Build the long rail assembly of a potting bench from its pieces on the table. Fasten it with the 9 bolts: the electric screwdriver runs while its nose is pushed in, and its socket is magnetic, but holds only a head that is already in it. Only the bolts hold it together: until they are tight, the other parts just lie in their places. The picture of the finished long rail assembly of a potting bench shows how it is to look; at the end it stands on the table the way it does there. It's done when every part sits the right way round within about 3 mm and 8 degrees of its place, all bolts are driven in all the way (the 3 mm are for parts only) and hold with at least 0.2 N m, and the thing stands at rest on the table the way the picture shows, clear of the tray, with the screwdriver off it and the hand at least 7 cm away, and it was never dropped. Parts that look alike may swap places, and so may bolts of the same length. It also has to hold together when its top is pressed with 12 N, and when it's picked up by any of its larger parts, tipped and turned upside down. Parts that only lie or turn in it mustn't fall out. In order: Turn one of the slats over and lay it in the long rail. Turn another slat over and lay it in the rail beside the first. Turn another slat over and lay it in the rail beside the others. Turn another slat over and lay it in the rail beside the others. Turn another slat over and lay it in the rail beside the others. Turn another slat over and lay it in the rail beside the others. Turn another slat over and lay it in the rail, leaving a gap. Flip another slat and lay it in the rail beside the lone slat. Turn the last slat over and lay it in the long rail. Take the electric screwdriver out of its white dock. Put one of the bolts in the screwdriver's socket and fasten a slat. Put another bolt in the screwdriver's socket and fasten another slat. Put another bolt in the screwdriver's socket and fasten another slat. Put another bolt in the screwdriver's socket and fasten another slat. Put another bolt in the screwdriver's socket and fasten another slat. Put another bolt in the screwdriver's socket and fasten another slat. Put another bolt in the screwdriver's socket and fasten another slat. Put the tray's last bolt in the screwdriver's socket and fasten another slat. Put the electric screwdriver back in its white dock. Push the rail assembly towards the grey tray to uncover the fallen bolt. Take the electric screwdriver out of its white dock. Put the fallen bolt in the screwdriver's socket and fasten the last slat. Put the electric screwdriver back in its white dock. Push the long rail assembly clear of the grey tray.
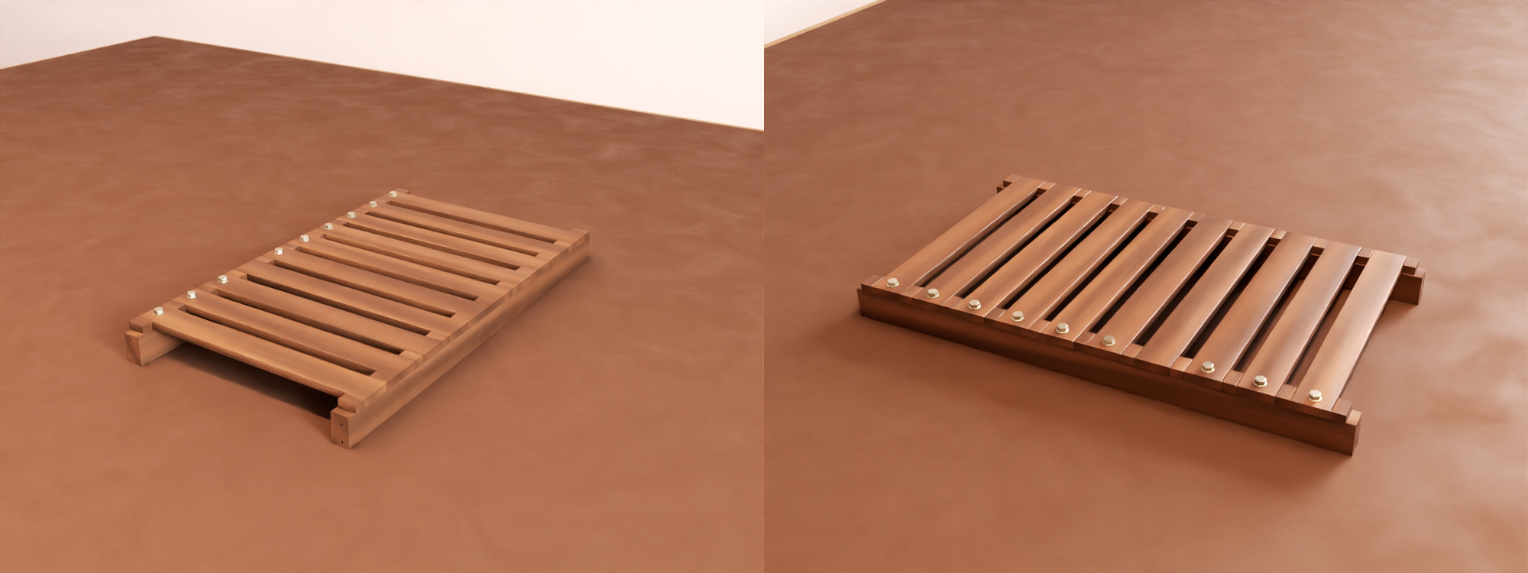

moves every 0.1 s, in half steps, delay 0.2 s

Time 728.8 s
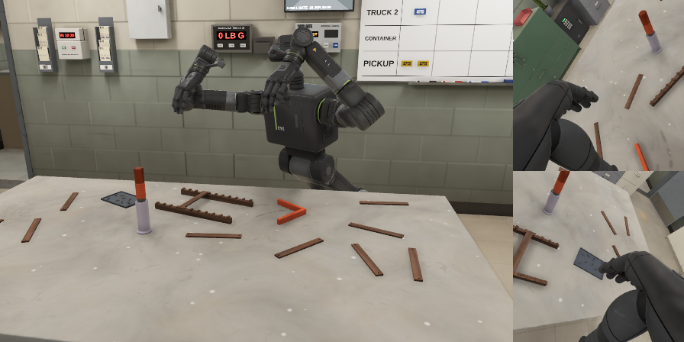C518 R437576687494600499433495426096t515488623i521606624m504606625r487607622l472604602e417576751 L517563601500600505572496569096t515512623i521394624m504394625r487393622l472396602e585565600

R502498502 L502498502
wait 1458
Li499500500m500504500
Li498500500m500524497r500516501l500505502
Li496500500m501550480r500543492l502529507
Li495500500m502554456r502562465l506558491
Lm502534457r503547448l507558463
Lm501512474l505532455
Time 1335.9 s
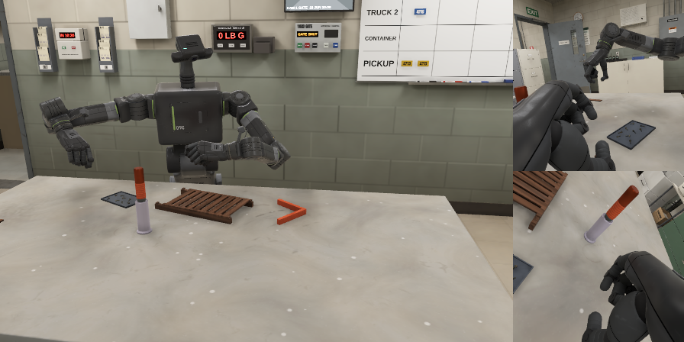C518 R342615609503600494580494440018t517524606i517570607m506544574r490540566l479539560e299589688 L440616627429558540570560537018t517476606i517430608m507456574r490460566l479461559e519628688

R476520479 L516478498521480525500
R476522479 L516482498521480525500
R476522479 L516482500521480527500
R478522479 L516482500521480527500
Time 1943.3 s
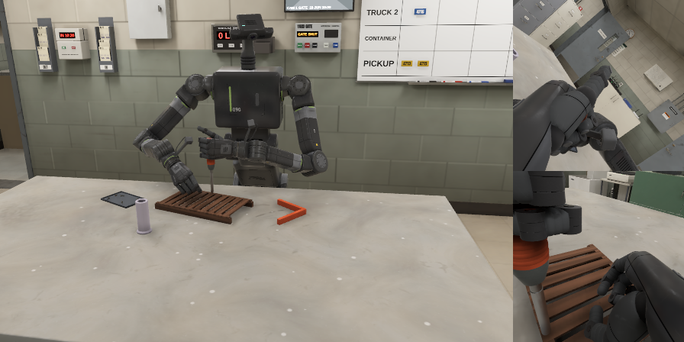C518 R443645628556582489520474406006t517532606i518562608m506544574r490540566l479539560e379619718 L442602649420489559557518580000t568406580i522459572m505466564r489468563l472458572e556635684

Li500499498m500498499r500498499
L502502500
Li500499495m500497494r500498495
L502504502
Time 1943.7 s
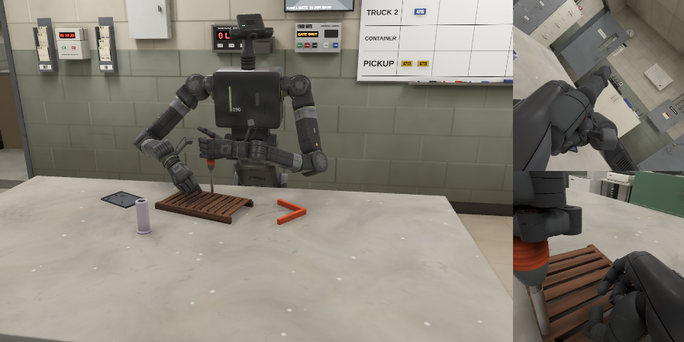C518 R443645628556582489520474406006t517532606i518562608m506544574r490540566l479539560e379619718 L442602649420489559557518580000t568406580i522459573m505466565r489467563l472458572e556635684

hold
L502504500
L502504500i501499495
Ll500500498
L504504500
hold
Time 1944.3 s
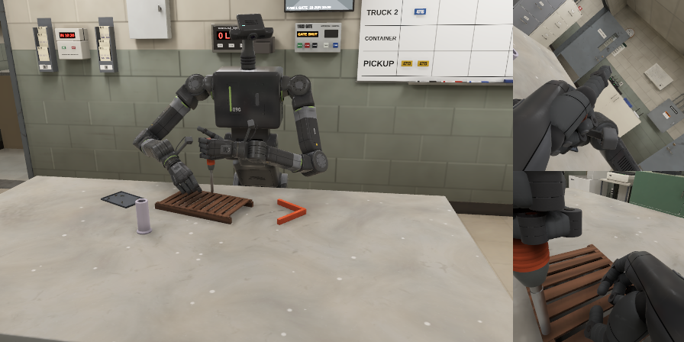C518 R443645629556582489520474406006t517532606i518562608m506544574r490540566l479539560e379619718 L442602649420490559557518580000t568406580i522460572m505466564r489468562l472458572e556635684

L502506498
hold
hold
hold
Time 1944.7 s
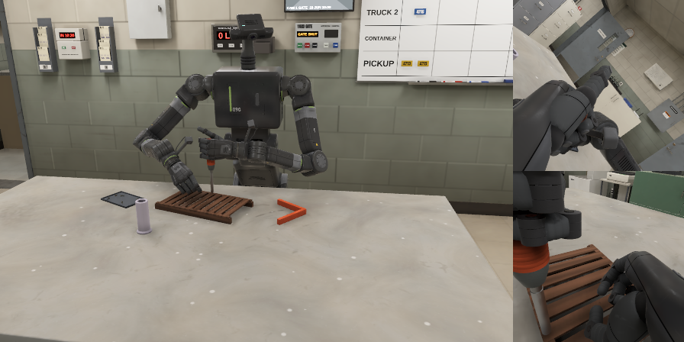C518 R443645629556582489520474406006t517532606i518562608m506544574r490540566l479539560e379619718 L442602649420490560557518580000t568406580i522460572m505466564r489468562l472458572e556635684

hold
hold
hold
hold
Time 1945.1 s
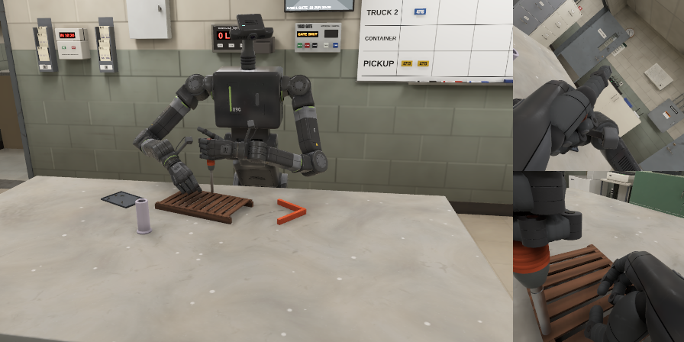C518 R443645629556582489520474406006t517532606i518562608m506544574r490540566l479539560e379619718 L442602649420490559557518580000t568406580i522460572m505466564r489468562l472458572e556635684

hold
L502506500
hold
hold
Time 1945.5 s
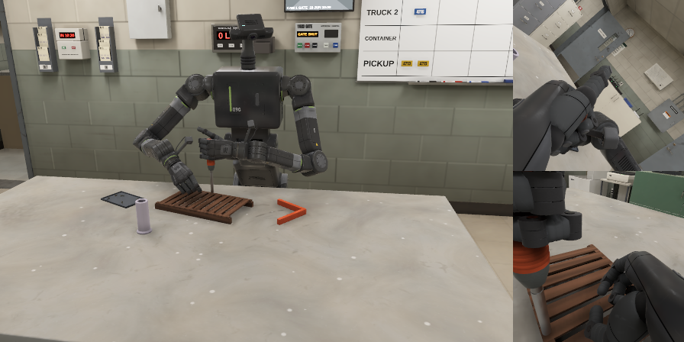C518 R443645629556582489520474406006t517532606i518562608m506544574r490540566l479539560e379619718 L442603649420490559557518580000t568406580i522460572m505466564r489468562l472458572e556635684

hold
hold
hold
hold
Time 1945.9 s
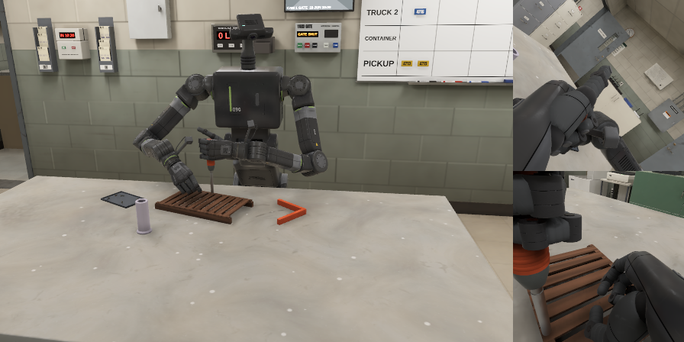C518 R443645629556582489520474406006t517532606i518562608m506544574r490540566l479539560e379619718 L442603649420490559557518580000t568406580i522460572m505466564r489468562l472458572e556635684

hold
L504504498
hold
L502506498
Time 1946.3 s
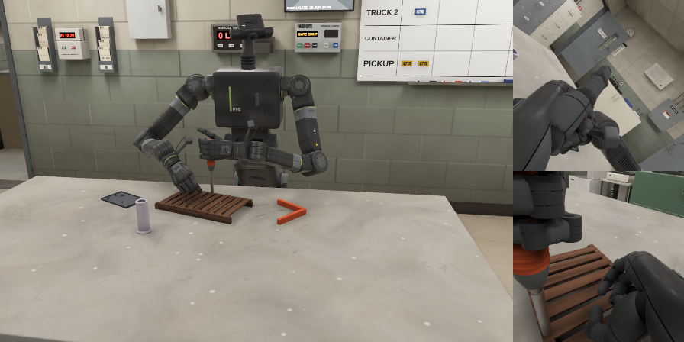C518 R443645629556582489520474406006t517532606i518562608m506544574r490540566l479539560e379619718 L442603649420490559557518580000t568406580i522460572m505466564r489468562l472458572e556635684

hold
L502504500
hold
hold
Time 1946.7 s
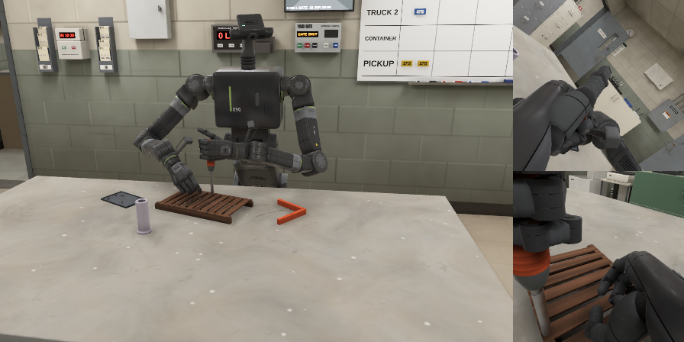C518 R443645629556582489520474406006t517532606i518562608m506544574r490540566l479539560e379619718 L442603649420490559557518580000t568406580i522460572m505466564r489468562l472458572e556635684

hold
L502506498
hold
hold
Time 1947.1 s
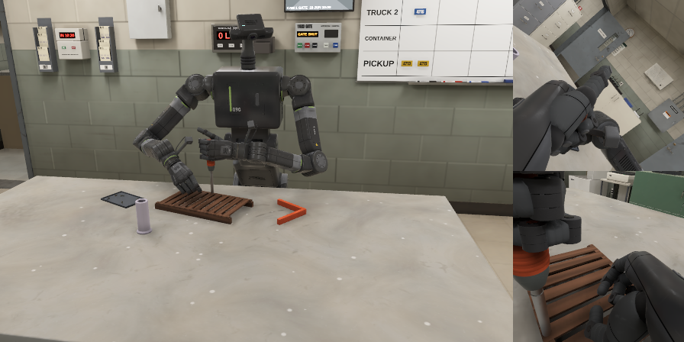C518 R443645629556582489520474406006t517532606i518562608m506544574r490540566l479539560e379619718 L442603649420490559557518580000t568406580i522460572m505466564r489468562l472458572e556635684

hold
hold
hold
hold
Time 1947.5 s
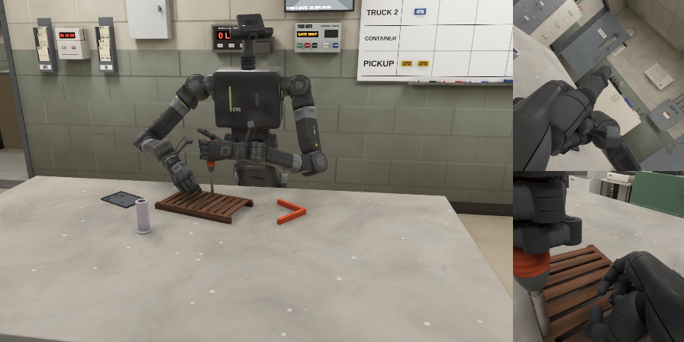C518 R443645629556582489520474406006t517532606i518562608m506544574r490540566l479539560e379619718 L442603649420490559557518580000t568406580i522460572m505466564r489468562l472458572e556635684

hold
hold
hold
Le463524540
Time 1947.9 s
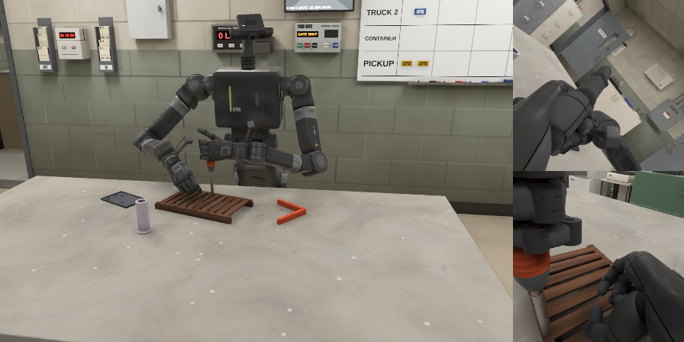C518 R443645629556582489520474406006t517532606i518562608m506544574r490540566l479539560e379619718 L442603649420490559557518580000t568406580i522460572m505466564r489468562l472458572e556635684

hold
hold
L502504500
L504506500i500499494
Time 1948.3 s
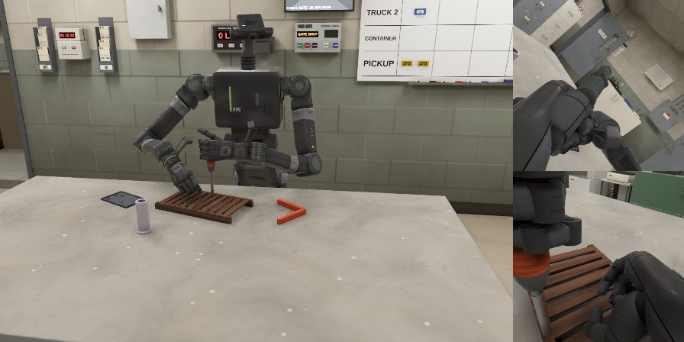C518 R443645629556582489520474406006t517532606i518562608m506544574r490540566l479539560e379619718 L442603649420490559557518580000t568406580i522460572m505466564r489468562l472458572e551638689

hold
L502504500
hold
hold
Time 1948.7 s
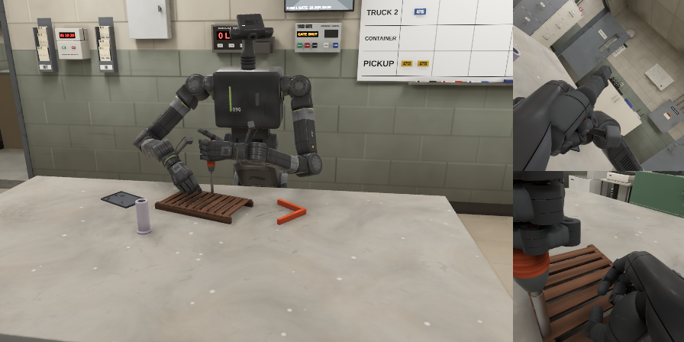C518 R443645629556582489520474406006t517532606i518562608m506544574r490540566l479539560e379619718 L442604649420490559557518580000t568406580i522460572m505466564r489468562l472458572e551638689

L502506498r499498496
hold
hold
hold
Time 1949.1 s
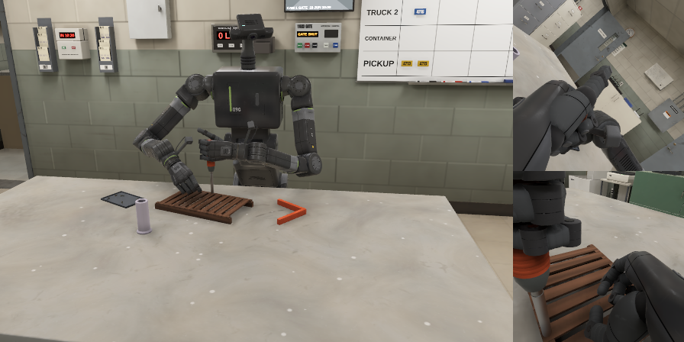C518 R443645629556582489520474406006t517532606i518562608m506544574r490540566l479539560e379619718 L442604649420490559557518580000t568406580i522460572m505466564r489468562l472458572e551638689

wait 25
R500508500
R498518502500502500500 L504504498e506500499
R496526504 L504502498e513496495
R496526504500502502500 Le515494492
R498522502 L502502500
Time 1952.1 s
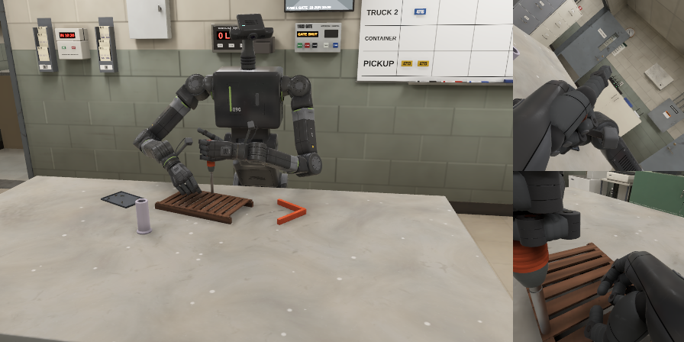C518 R443647629556582489519474405006t517532606i518562608m506544574r490540566l479539560e379620719 L442604649420490560557518580000t568406580i522460572m505466564r489468562l472458572e551638688

R500514500 L502502500m500497495
R502506500 L502500500
Rt499499500 L502500498
L502498498
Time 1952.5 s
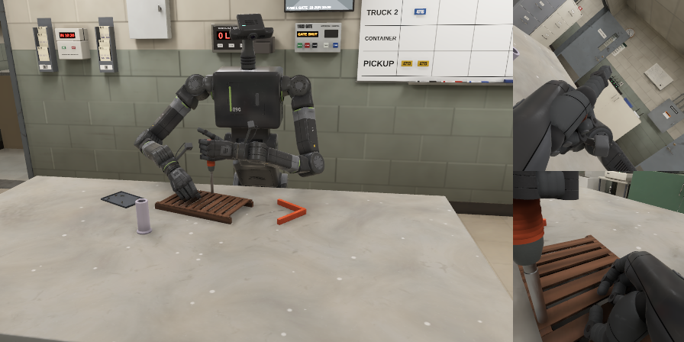C518 R442651629556582488519474405006t518532606i518562608m506544574r490540566l479539560e380620720 L442603650420490559557518580000t568406580i522460572m505466564r489468562l472458572e553637687

L502494498
L502488498
Rt498498501 L504482500
R502498502 L504476502
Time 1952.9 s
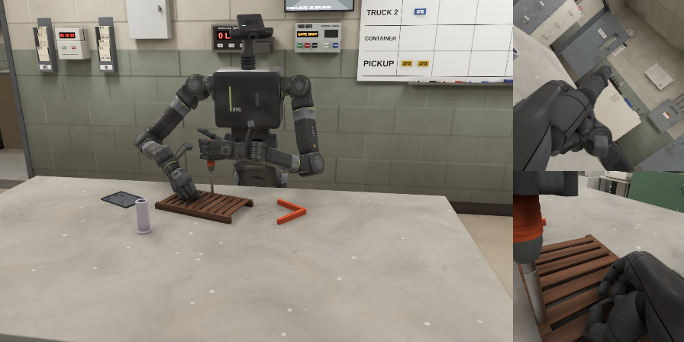C518 R442651629556582489519474405006t519532606i518562608m506544574r490540566l479539560e380620720 L442603649420489559557518580000t568406580i522460572m505466564r489468562l472458572e553637687

R502488502 L502482502
R502476500t498498501 L502486500
R500464500t500500501 L500488500
R502468500t501501500 L502490502
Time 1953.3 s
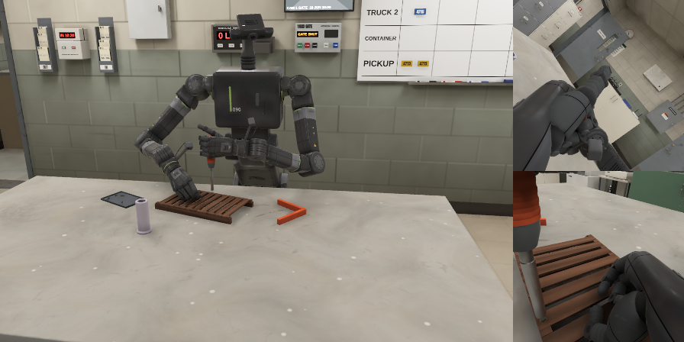C518 R442650629555582489519475405007t517531606i518562608m506544574r490540566l479539560e380620720 L442600649420489559557518580000t568406580i522460572m505466564r488468562l472458572e553636685

hold
hold
hold
hold
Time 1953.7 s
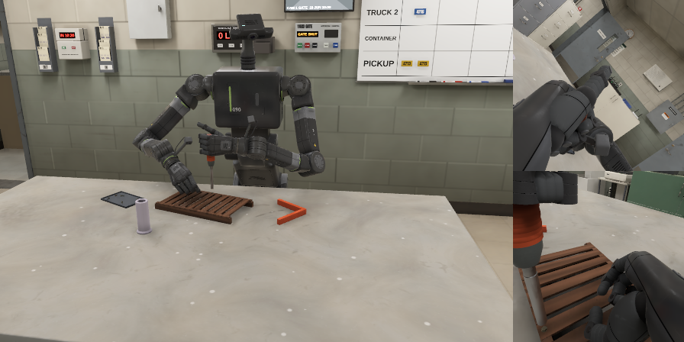C518 R442645629556582489519474405007t517531607i518562608m506544574r490540566l479539560e379619719 L442598649420489559557518580000t568406580i522460572m505466564r488468562l472458572e553635684

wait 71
R502496502 L502492500
R502488502 L502478500
R500484502 L502464496
R488486501498496502500 L508468483504498500500
R473494503497490506500 L516480464508494499500
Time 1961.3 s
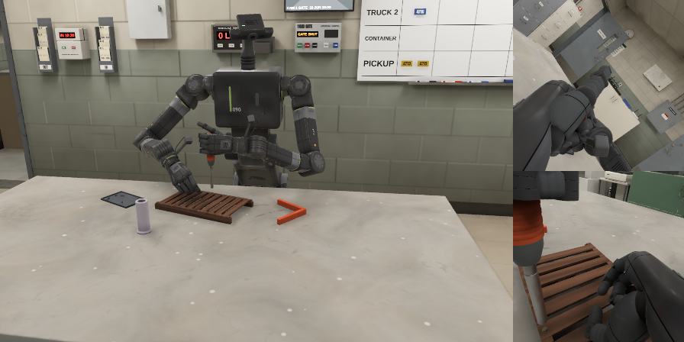C518 R442645629556582489519474405006t518531607i518562608m506544574r490540566l479539560e378619719 L442597649420489559557518580000t568406580i522460572m505466564r488468562l472458572e553635684

R451498502495482511500 L525482439514490500500
R437500505494476513500 L531476423518488500500i500499495
R429500506494474515500 L535474411522486499500
R429500506492474517500 L535476409522486499500
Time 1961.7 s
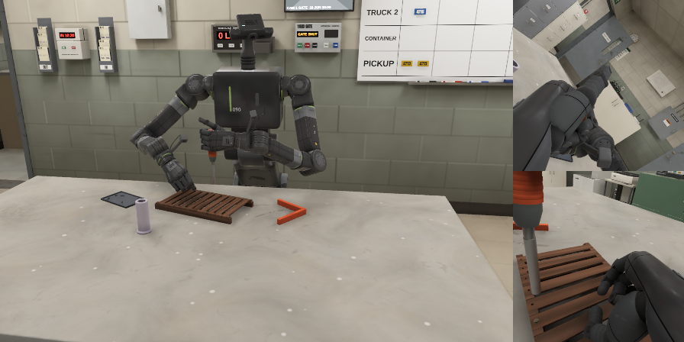C518 R436643629553584491526473407006t518531607i518562608m506544574r490540566l479539560e375616719 L444592642418485556554513583000t568406580i522460572m505466564r488468562l472458572e554632680

R427500506492472517500 L537476408522484499500
R425498505494472517500 L537476412520486498500e512470463
R427498507494472517500 L537474412520486500500
R428500510492472517500 L535476409522486501500
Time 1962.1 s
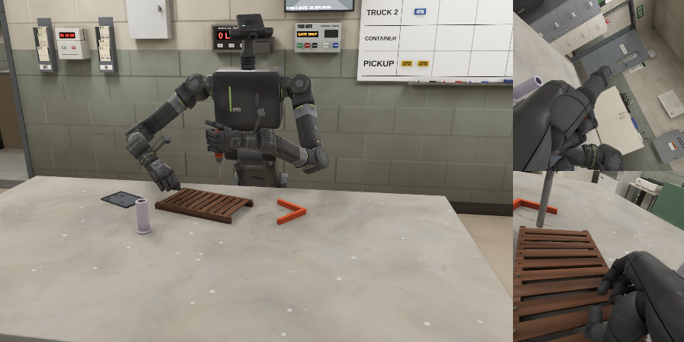C518 R419644629544590495547473416006t518531607i518562608m506544574r490540566l479539560e371610719 L451586622413477544546498589000t568406580i522460572m505466563r488468562l472458572e556627673

R428500510492472517500 L535476407522484499500
R426498509494472517500 L535476407522484499500
R426500509494472517500 L537474410522484499500
R427502507494472517500t500501500 L537472410522486499500
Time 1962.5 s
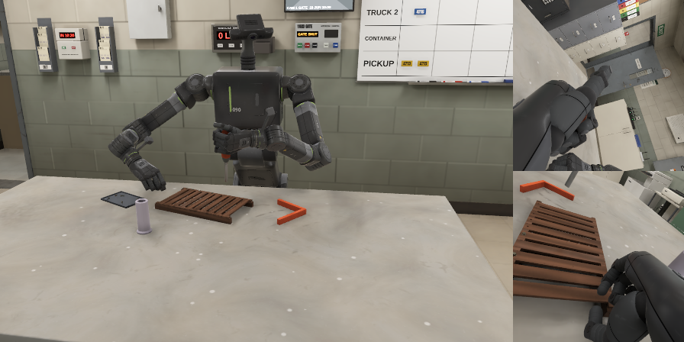C518 R402644629534594498565475429006t518531607i518562608m506544574r490540566l479539560e369606717 L458581602409471531537484592000t568406580i522460572m505466563r488468562l472458572e557621665

R429500508492472517500 L537470408522486499500
R429500508492472517500 L535472407522484499500
R426500509494472517500 L535472407522484499500
R428498510494472517500t500500499i500499499 L535472409522486499500e489434460
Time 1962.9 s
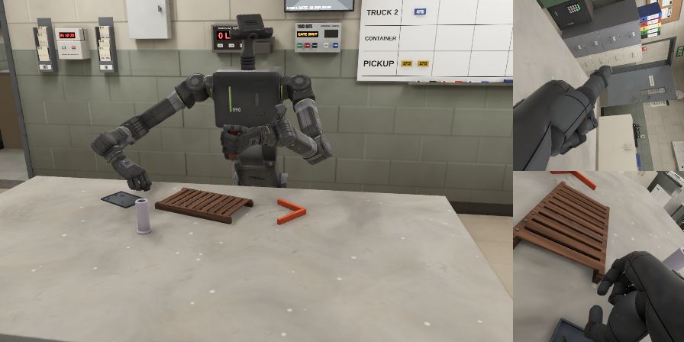C518 R385644629523597499581481445006t518532607i518562608m506544574r490540566l479539560e368602713 L465576582407467517528469591000t568406580i522460572m505466563r488468562l472458572e556612657

R431496508494474517500i500499500 L535474409522486499500
R435498508494476515500 L532476415520486498500
R449498508495480511500 L526482435516488500500
R465498506497486510500t500500501 L517486456512490499500
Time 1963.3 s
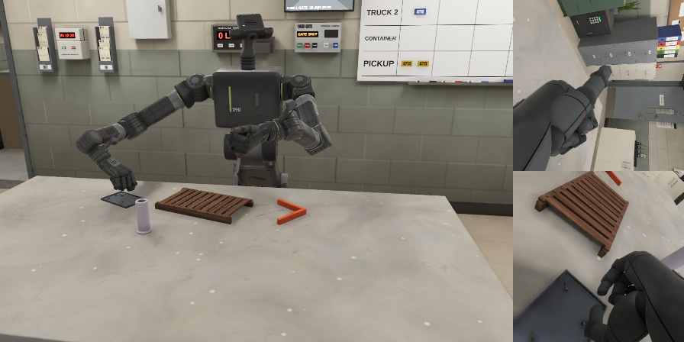C518 R369644629511599497592489463005t518532606i518561608m506544574r490540566l479539560e368598708 L471570562406466502519455587000t568406580i522460571m505466563r488468562l472458572e553599649

L508492481
R498496502 L504494496502498498500
hold
hold
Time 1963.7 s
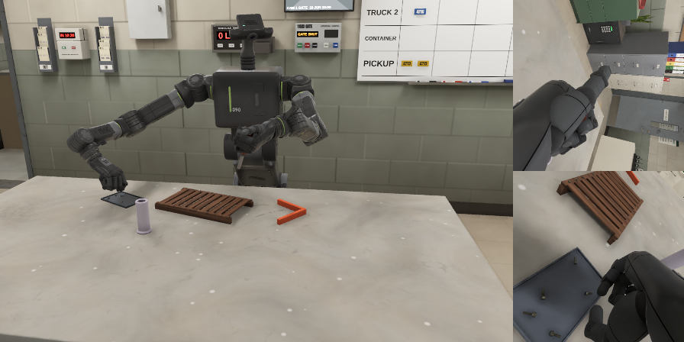C518 R361644629505600495596494473005t518532607i518561608m506544574r490540566l479539560e368595705 L475568551406466494513447584000t568406580i522460571m505466563r488468562l472458572e549590645

hold
L502498502502500500500
hold
L504496502
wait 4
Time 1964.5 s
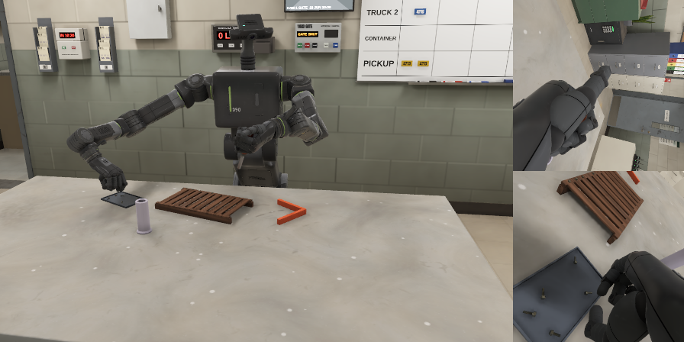C518 R361644629505600496596494472005t518532607i518561608m506544574r490540566l479539560e368595705 L475568551406466493513446583000t568406580i522460571m505466563r488468562l472458572e550590645

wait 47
R504498502t500501500
R510506499500496500500
R519516496500492500500
R527530493498488500500
R533540490498488502500
R527538493500490502500
